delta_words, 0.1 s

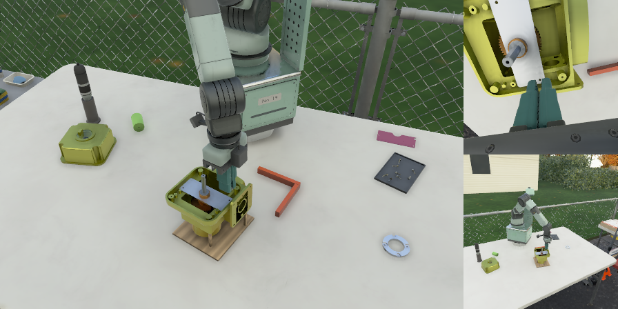R -13 636 651, 3 100 -2, 58 0 81, 6. Camera 810, 0 65 76, 100 0 0

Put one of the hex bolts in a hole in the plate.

R left 3 down 16 near 2 ccw 1 close 6
